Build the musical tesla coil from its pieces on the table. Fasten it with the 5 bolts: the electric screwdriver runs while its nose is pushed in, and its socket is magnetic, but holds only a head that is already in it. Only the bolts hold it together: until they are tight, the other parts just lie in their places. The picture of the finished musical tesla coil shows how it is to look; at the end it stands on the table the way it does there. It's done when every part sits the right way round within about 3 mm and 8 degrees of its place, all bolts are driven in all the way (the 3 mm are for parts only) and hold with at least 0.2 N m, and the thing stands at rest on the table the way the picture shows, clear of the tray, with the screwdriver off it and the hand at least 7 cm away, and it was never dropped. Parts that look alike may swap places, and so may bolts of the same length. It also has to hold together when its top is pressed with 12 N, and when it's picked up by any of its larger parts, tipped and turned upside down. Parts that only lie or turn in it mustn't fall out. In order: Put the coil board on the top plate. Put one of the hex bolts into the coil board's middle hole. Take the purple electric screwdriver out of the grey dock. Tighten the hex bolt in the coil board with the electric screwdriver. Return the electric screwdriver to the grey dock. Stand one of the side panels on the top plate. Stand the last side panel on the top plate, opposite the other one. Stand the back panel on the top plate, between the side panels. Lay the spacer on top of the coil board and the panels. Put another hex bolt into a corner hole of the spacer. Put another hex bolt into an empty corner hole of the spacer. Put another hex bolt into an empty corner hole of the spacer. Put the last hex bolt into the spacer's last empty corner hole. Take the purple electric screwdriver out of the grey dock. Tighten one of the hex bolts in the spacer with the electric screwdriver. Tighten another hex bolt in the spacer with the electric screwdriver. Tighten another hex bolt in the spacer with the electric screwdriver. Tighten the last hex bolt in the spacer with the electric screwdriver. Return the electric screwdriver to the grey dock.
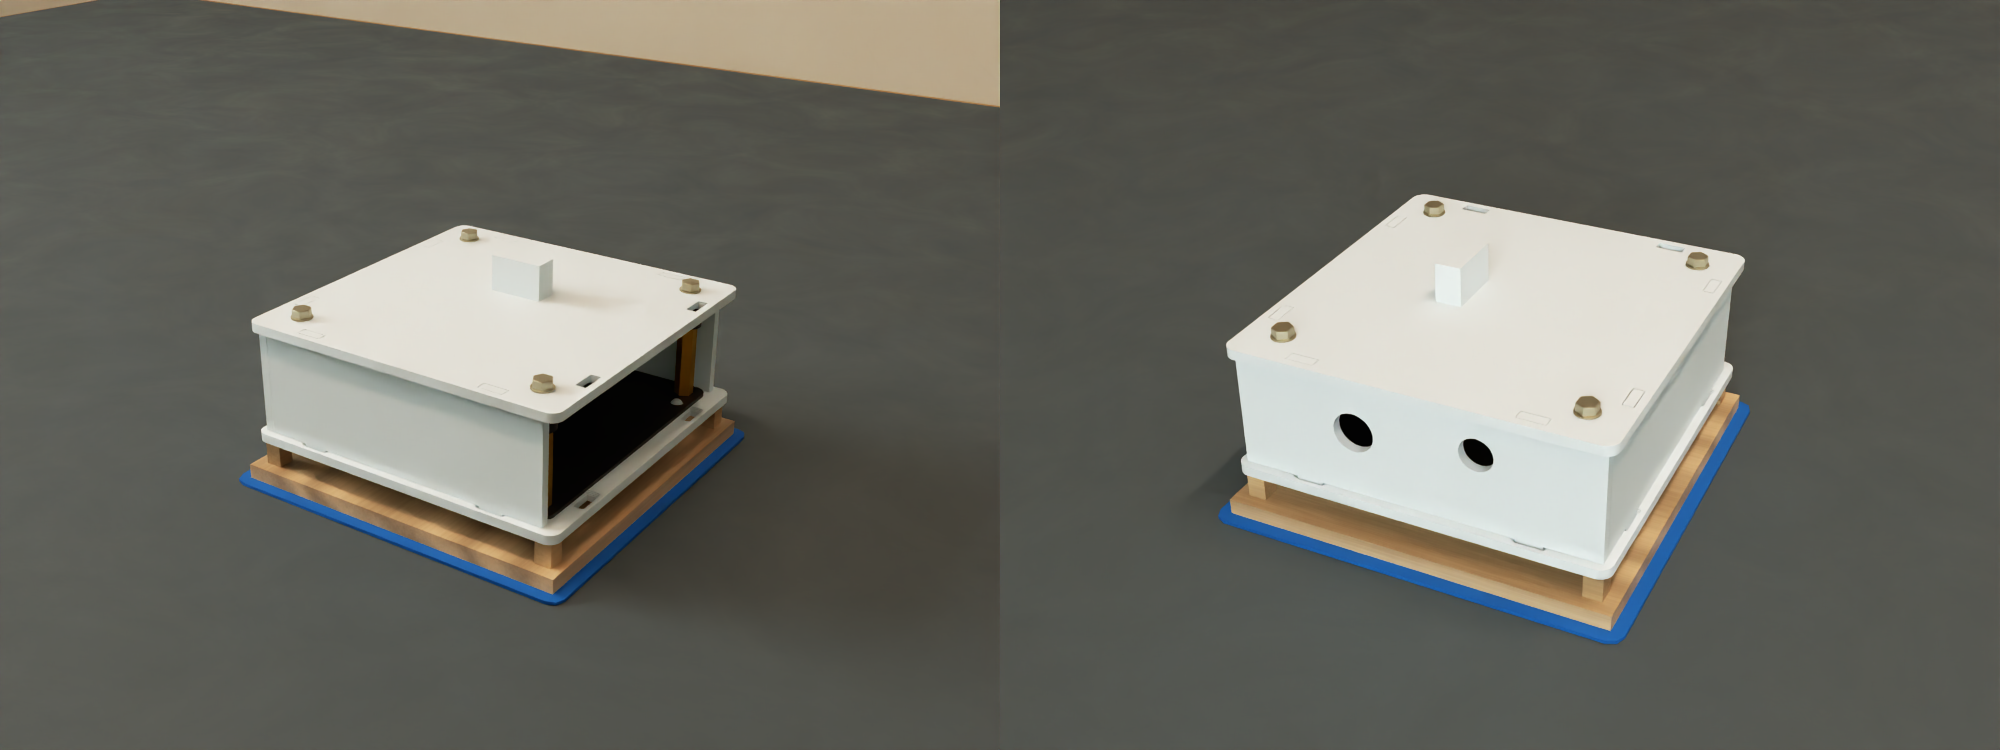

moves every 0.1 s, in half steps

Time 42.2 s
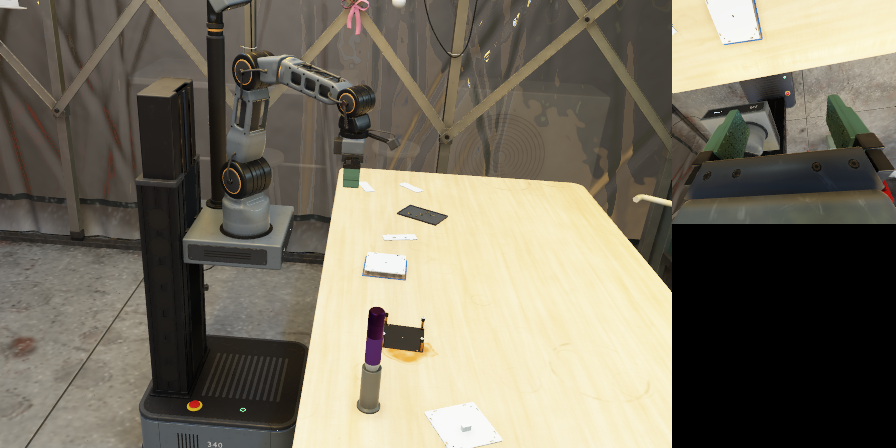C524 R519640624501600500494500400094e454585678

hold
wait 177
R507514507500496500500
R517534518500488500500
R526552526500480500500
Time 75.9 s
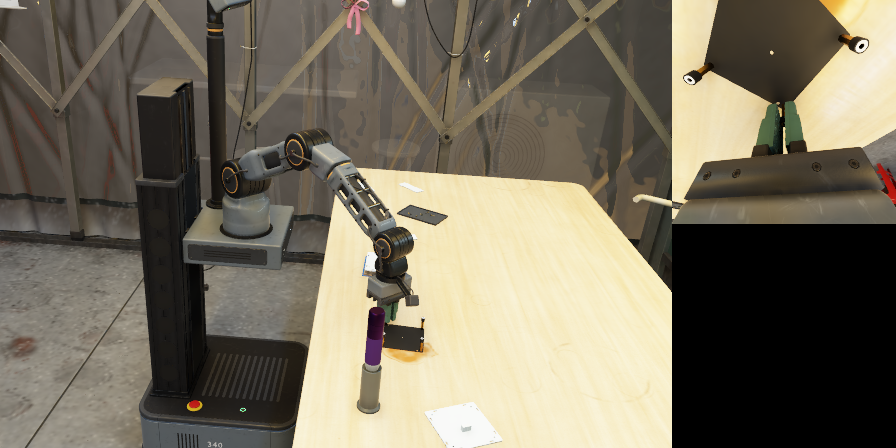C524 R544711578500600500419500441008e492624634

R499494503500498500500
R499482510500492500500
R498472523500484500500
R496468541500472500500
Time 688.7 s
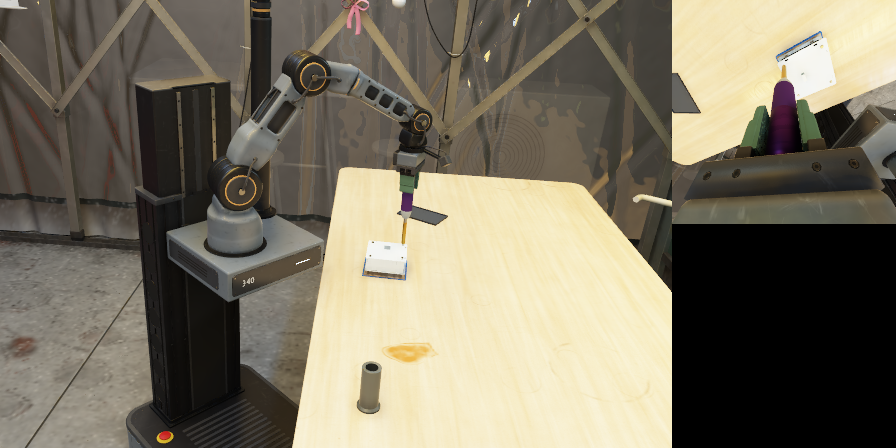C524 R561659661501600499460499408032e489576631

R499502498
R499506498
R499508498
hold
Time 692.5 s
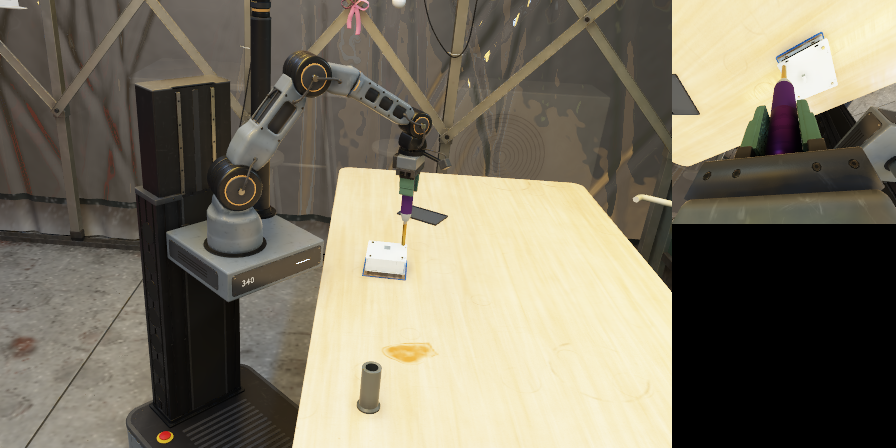C524 R561661661501600499460499408032e490577631

hold
hold
R499508498
hold
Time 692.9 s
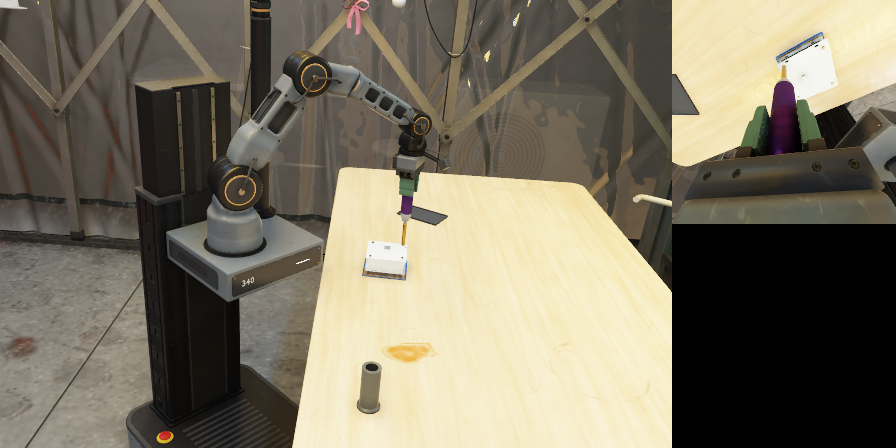C524 R561661661501600499460500408032e490577631

hold
hold
hold
hold
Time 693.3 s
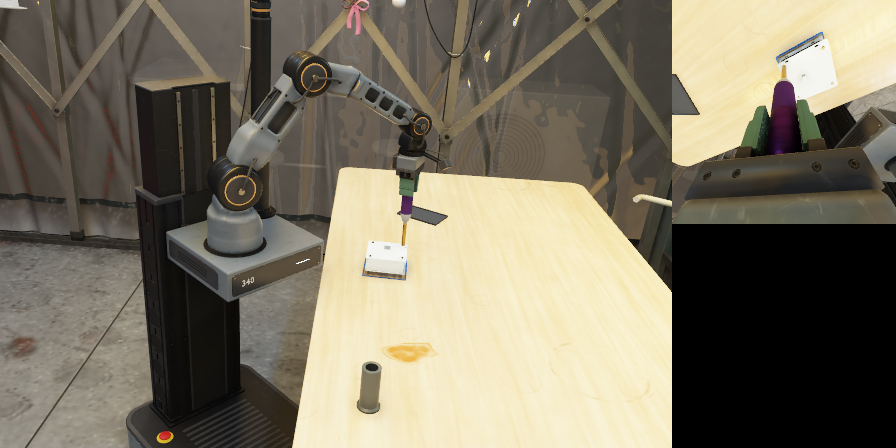C524 R561661661501600499460500408032e490577631

hold
R500508500
hold
hold
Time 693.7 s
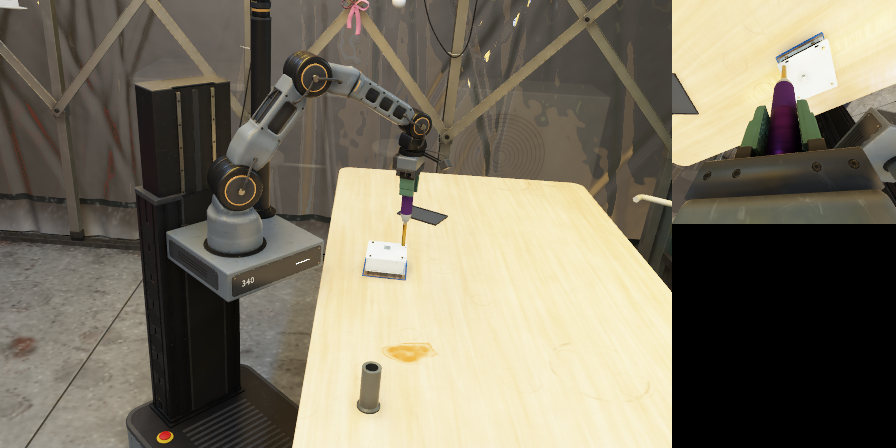C524 R561661661501600499461499408032e490577631

R497508499
hold
hold
R500508500
hold
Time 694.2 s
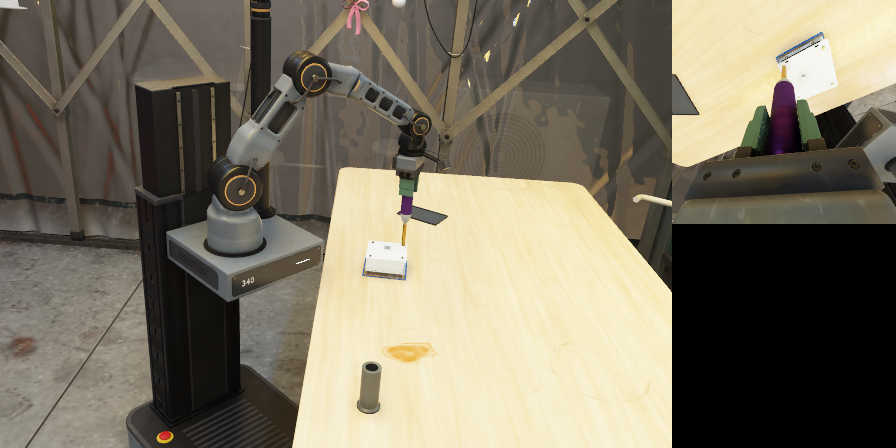C524 R561661661501600499460499408032e490577631

hold
R499510498
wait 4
R499508498
R496506493503500498500
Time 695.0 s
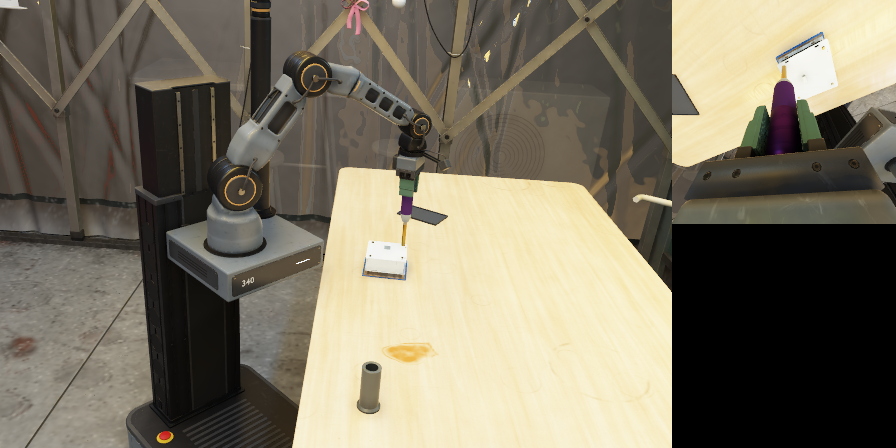C524 R561662661502600499460500408032e490577631

R493502486509500496500
R491502475516500495500
R488506467521500491500
R486510464524500489500
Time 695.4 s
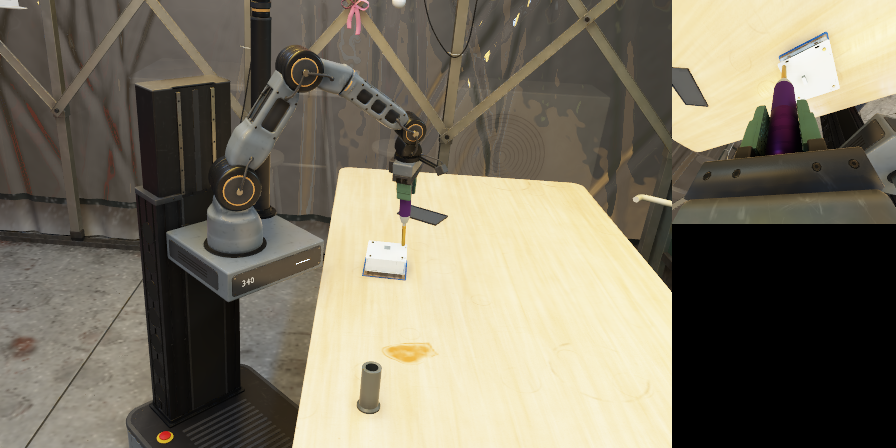C524 R558661655507599514461516409032e485573626

R485512462526500488500
R486514464524502489500
R488514467522502490500
R490512473516500492500
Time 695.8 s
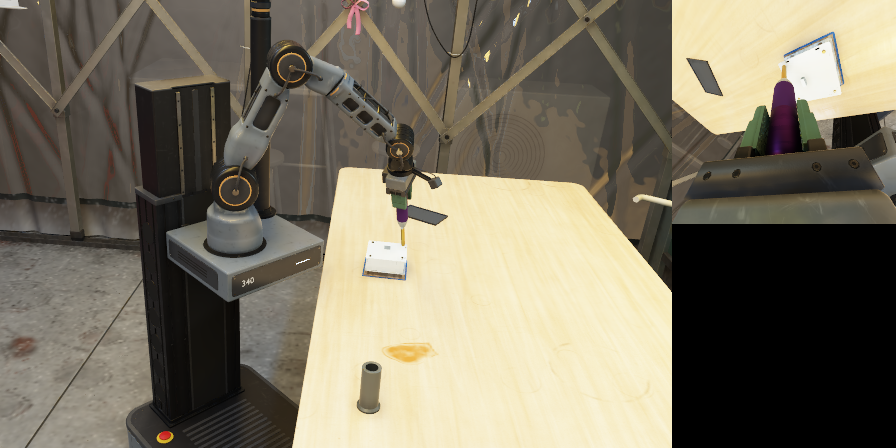C524 R555663647515593533463536415032e480569619

R492508481510500493500
R496504491504502495500
R499498496
R502494499
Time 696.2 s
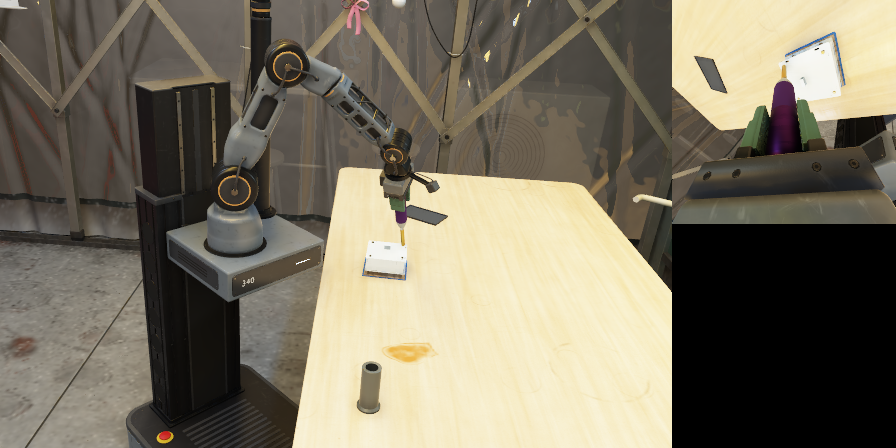C524 R554664646517592536463540416032e478568617

R501488497
R501484497
R500486500
R500490500
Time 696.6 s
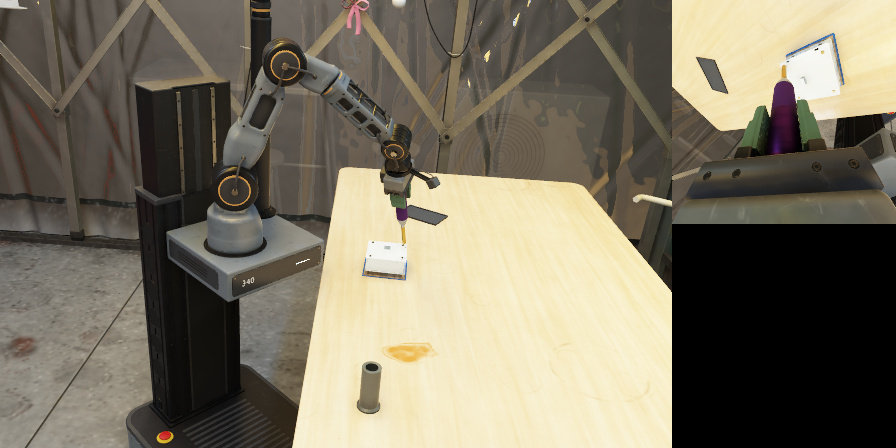C524 R555661645518592535463540416032e477568617

hold
hold
hold
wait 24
R502494496494494502500
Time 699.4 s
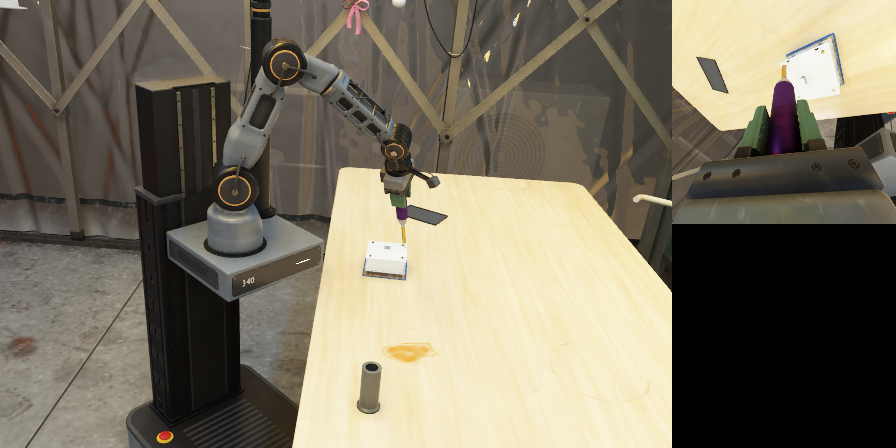C524 R555661645518592535463540416032e476568617

R506488491482486502500
R510484486473478503500
R510480482468474506500
R511480481468474509500
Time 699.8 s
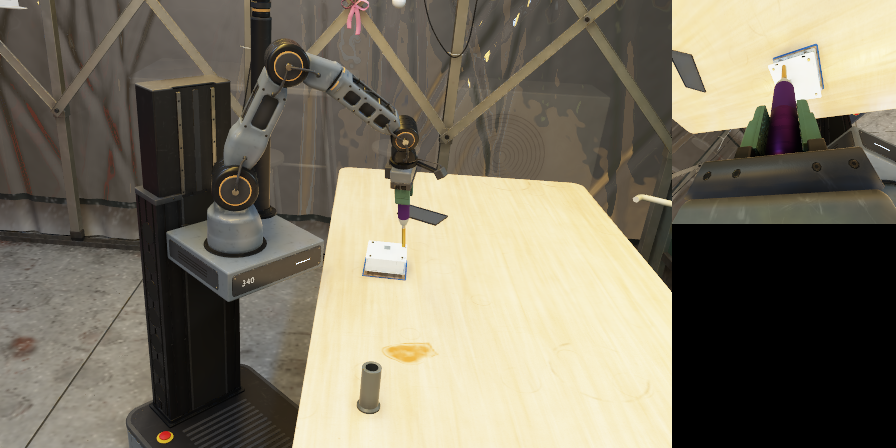C524 R556658642510597520476522406032e478569619

R511484483469474508500
R507490486476478506500
R505494490483484507500
R503500493489490505500
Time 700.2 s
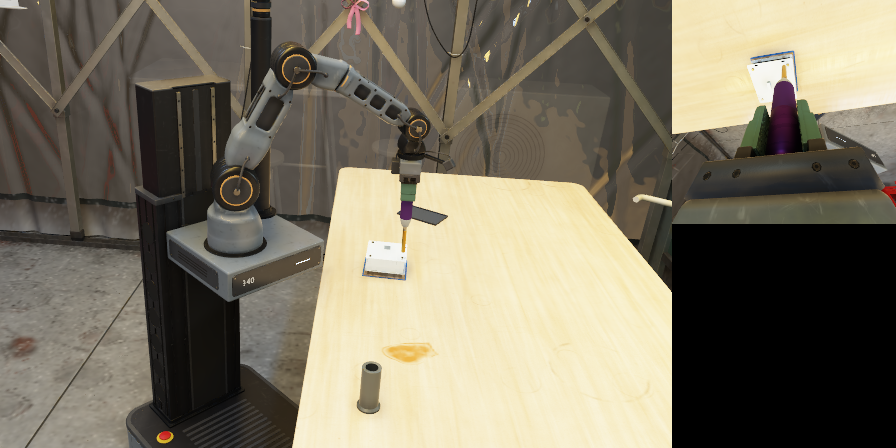C524 R558656639503600502491503400032e482571621

R502506496495494503500
R500504500498498501500
hold
hold
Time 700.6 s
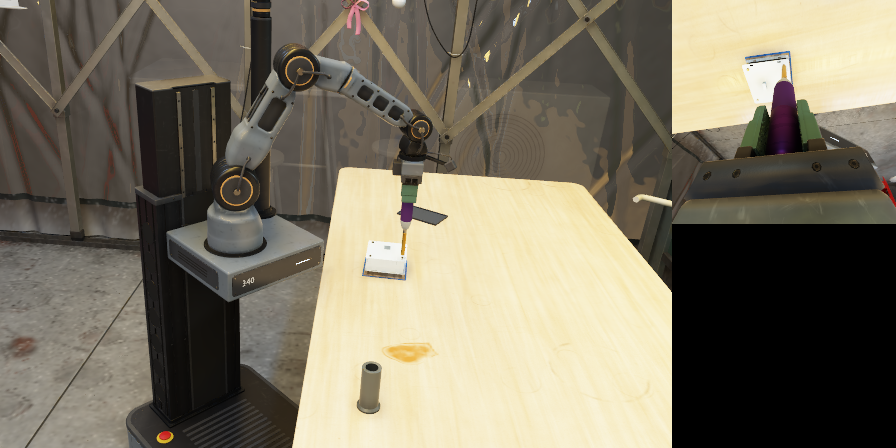C524 R558657639501600500493500400032e483571621

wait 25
R499500498
R501504497
R502506499
R500506500
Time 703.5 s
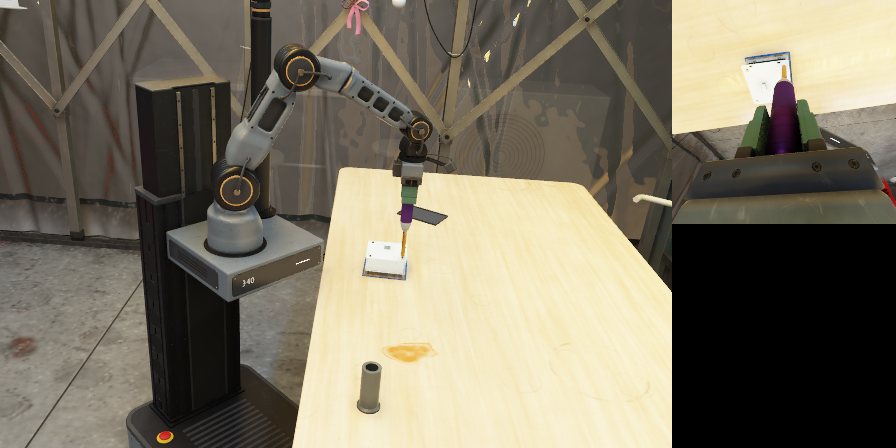C524 R558658639501600500493500400032e484572621

R500506500
R500504500
R500498500
hold
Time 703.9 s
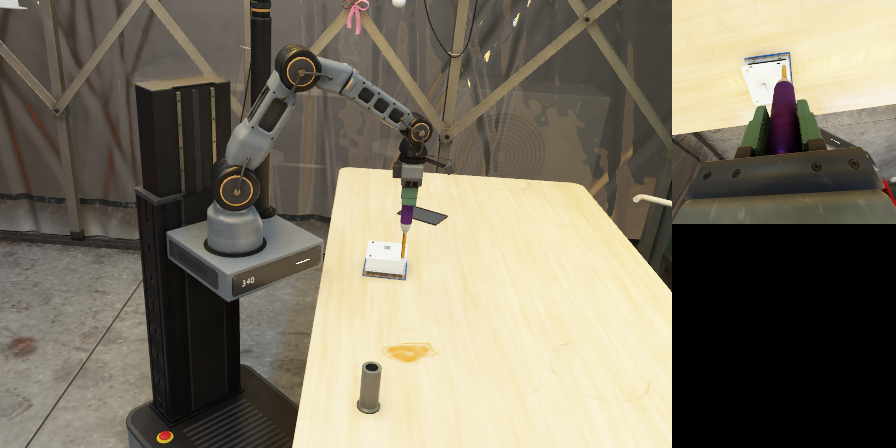C524 R558659639501600500493500400032e484572622

hold
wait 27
R500500500
R500504500
R500506500
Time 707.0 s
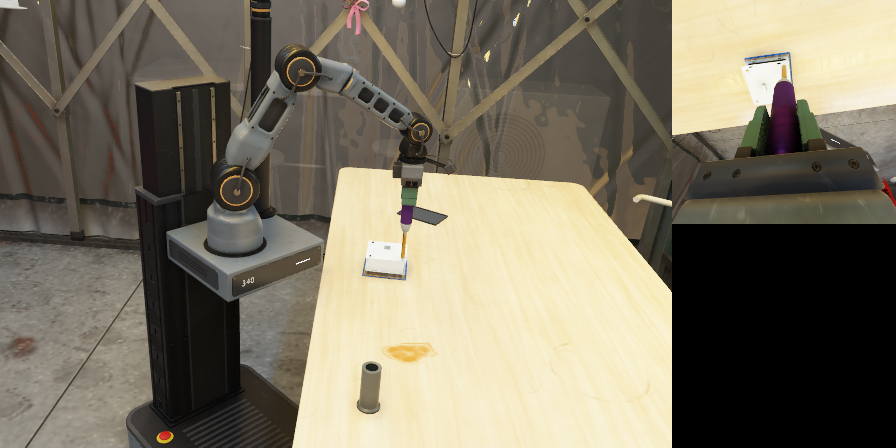C524 R558659639501600500493500400032e484572622

hold
R500506500
hold
hold
R499506498
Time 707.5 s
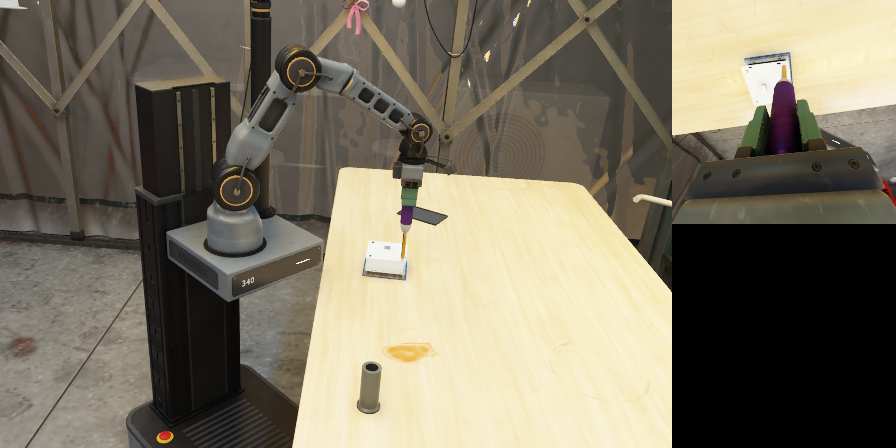C524 R559659639501600500493500400032e484572622

hold
R500506500
hold
R501506502500500500500
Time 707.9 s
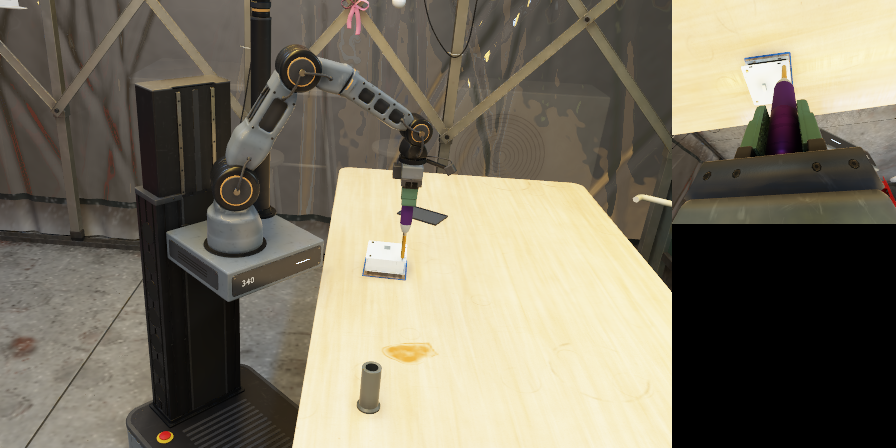C524 R558660639501600500493500400032e485572622

hold
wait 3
R499506498
hold
R500506500
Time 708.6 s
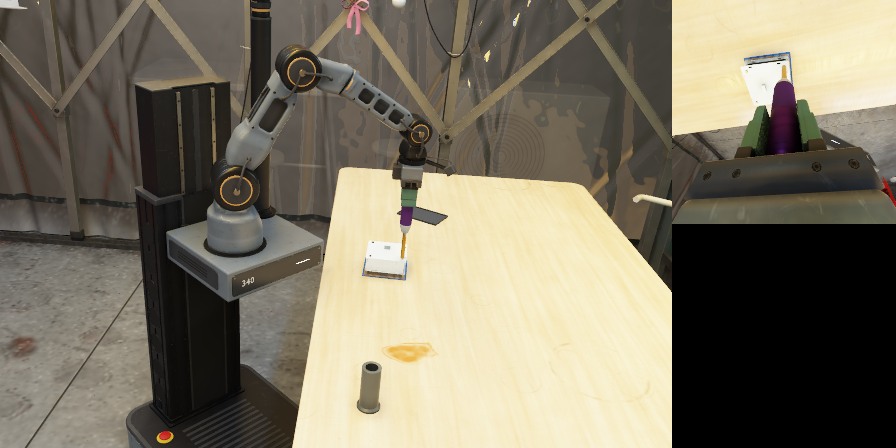C524 R558660639501600500493500400032e485572622

R500508500
hold
hold
hold
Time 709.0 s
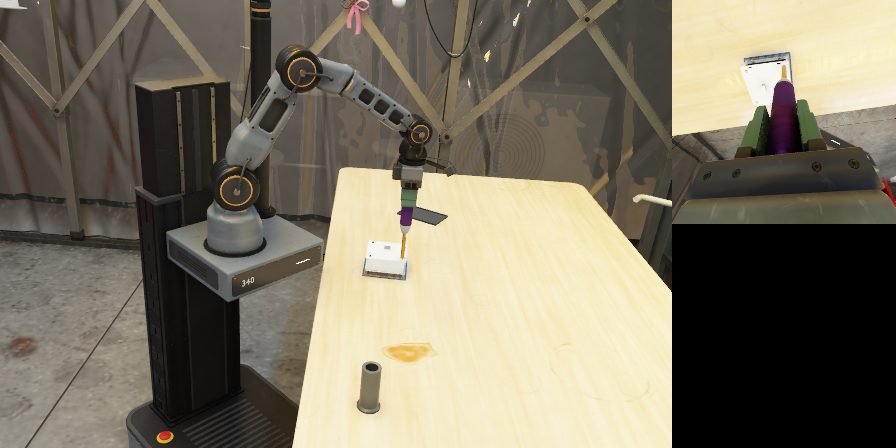C524 R558660639501600500493500400032e485572622

R500508500
hold
R500508500
hold
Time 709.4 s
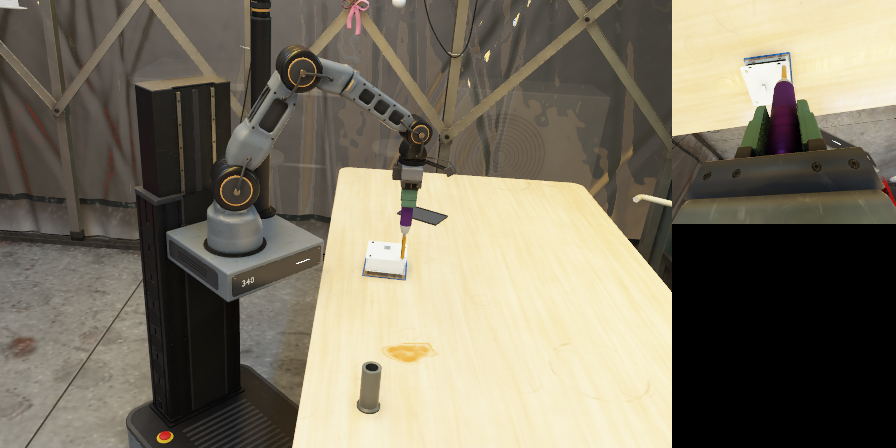C524 R558660639501600499493500400032e485572622

R499508498
hold
R500508500
hold
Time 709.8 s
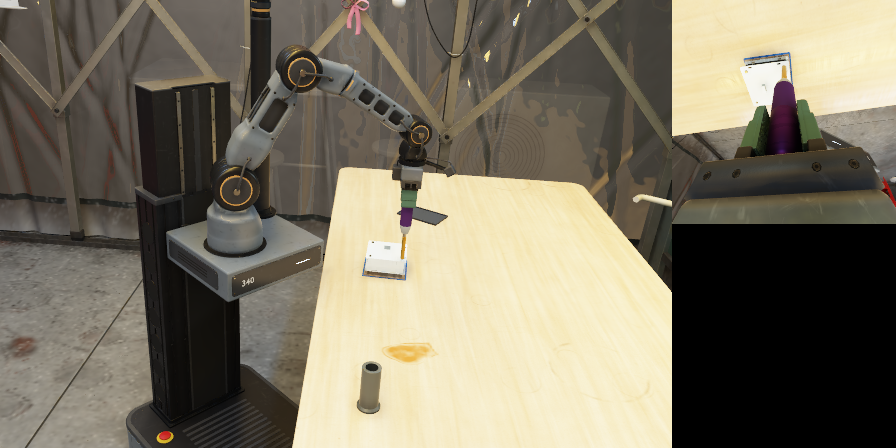C524 R558661639501600500493500400032e485572622

R500508500
hold
R499510498
hold
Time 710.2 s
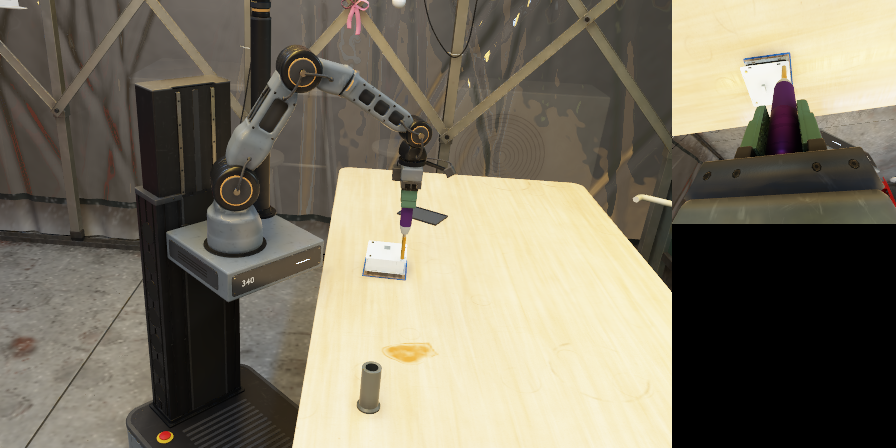C524 R558661639501600500493500400032e485572622

hold
hold
hold
hold
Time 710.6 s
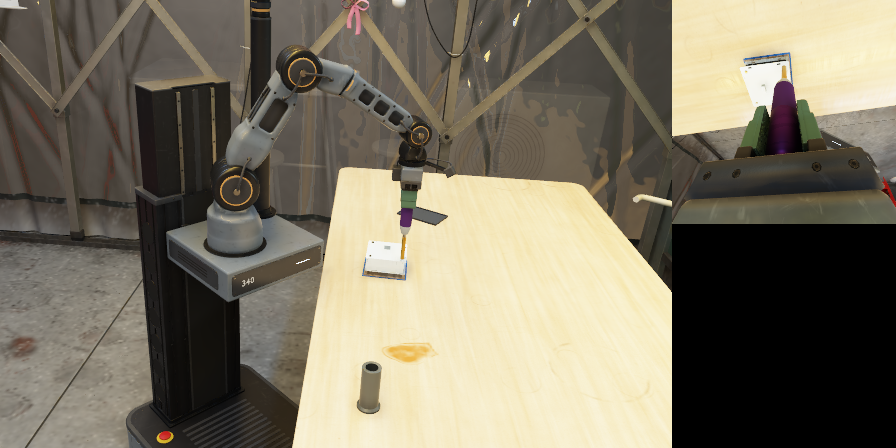C524 R558661639501600500493500400032e485572622

R500508500
hold
R500510500
hold
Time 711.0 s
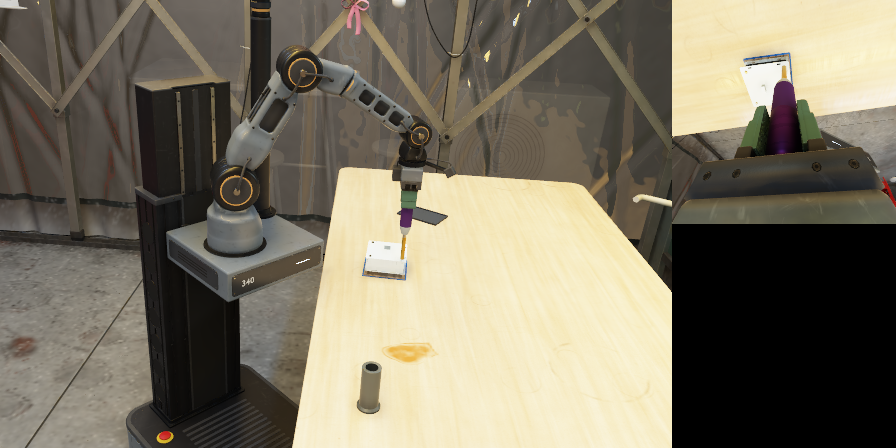C524 R558661639501600500493500400032e485572622

hold
hold
hold
hold
